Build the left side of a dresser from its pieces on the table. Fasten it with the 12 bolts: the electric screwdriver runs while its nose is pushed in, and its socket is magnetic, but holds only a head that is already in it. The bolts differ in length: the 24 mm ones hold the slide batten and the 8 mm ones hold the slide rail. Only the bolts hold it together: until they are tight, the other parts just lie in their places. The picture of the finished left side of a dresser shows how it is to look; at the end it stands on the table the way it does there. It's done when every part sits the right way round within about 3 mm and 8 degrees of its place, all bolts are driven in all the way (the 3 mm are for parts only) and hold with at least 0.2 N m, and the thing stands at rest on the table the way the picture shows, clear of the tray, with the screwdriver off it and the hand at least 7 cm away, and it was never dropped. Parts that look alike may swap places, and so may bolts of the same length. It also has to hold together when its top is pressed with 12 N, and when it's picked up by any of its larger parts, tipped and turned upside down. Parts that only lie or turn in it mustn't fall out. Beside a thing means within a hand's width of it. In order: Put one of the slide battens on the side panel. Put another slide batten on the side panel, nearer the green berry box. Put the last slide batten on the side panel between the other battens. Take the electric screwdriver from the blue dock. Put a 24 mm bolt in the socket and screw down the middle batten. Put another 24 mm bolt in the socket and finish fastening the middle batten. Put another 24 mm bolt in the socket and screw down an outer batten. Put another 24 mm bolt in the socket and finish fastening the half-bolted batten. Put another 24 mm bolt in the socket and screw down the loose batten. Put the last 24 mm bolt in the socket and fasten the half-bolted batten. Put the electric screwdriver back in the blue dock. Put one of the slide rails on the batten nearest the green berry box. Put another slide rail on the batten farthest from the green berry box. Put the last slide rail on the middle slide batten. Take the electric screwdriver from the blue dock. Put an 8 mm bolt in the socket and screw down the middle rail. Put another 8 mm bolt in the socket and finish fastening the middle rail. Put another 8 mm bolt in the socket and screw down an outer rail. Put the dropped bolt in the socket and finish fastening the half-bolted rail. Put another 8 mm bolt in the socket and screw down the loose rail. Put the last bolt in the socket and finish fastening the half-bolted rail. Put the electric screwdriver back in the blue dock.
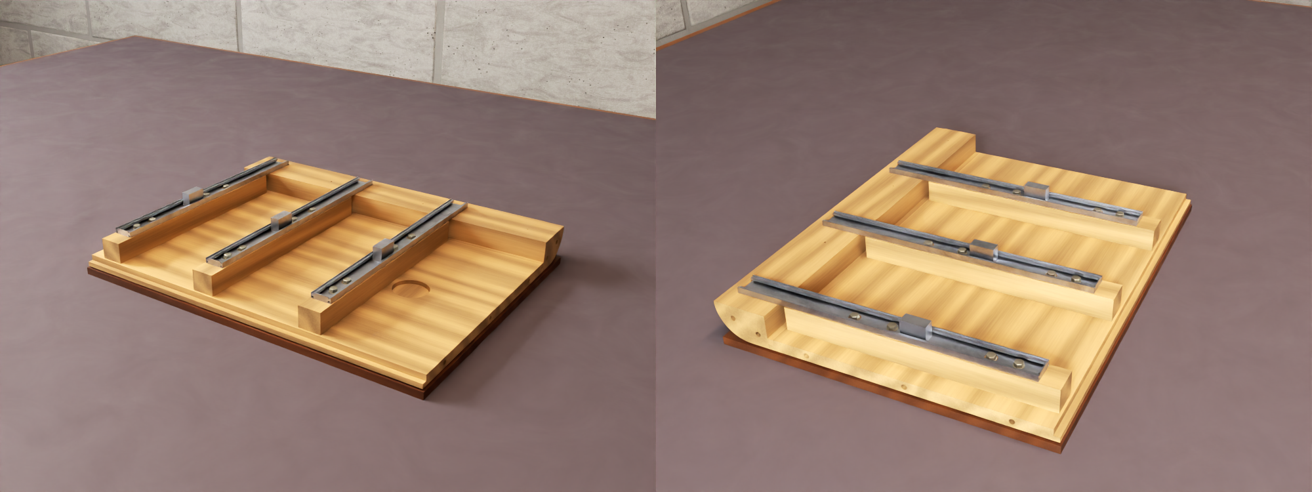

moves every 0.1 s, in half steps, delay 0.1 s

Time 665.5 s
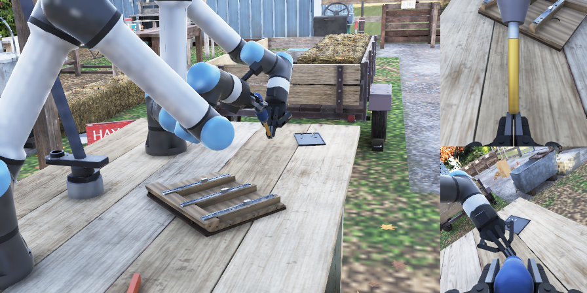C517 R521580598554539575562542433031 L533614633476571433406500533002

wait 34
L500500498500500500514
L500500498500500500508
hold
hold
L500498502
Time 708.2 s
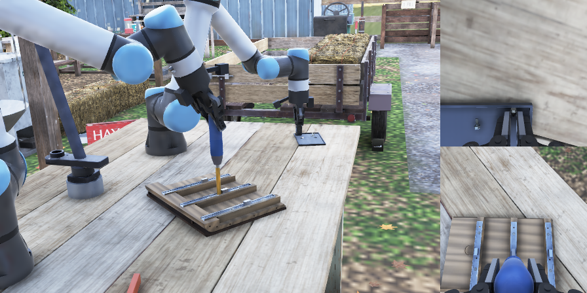C517 R490580542537590524556499417031 L567631694501600500504500600006

hold
hold
hold
hold
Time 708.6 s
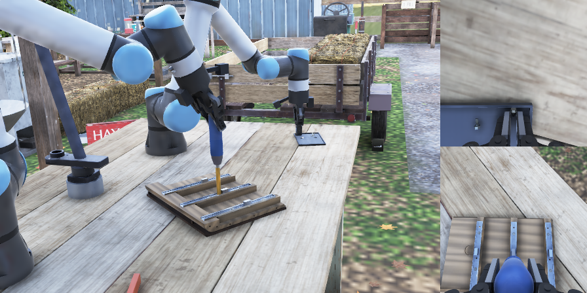C517 R490580542537590524556499417031 L567631694501600500504500600006

hold
hold
hold
hold
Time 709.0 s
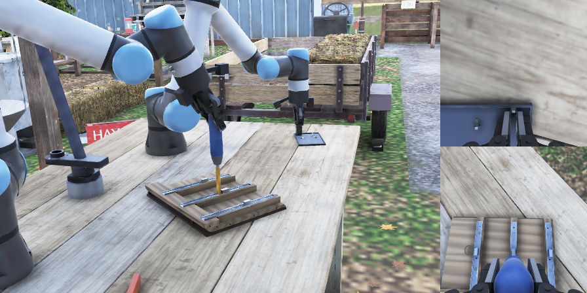C517 R490580542537590524556499417031 L567631694501600500504500600006

hold
hold
hold
hold
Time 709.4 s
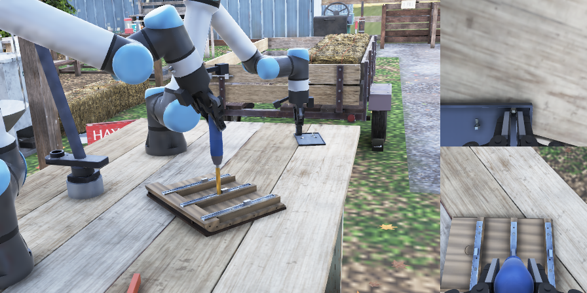C517 R490580542537590524556499417031 L567631694501600500504500600006

hold
hold
hold
hold
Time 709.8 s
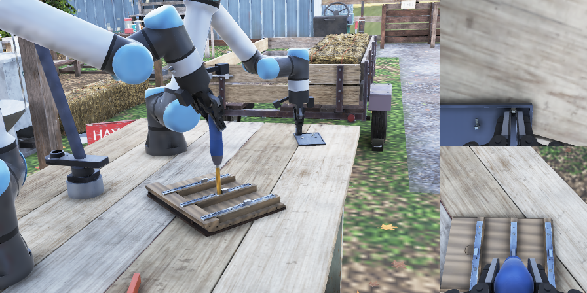C517 R490580542537590524556499417031 L567631694501600500504500600006

hold
hold
hold
hold
